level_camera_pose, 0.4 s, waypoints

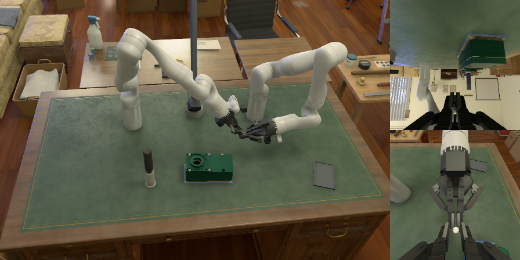R 225 1152 1149, 57 82 7, 12 0 -99, 19. L 256 1188 1151, -95 29 -12, 12 0 -99, 4. Camera 1349, 2 71 70, 100 -2 0
R556788537557582507512500401019 L564797538405529488512500401004

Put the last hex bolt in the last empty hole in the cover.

R556789537557582506512500401000 L564797538405529488512500401000
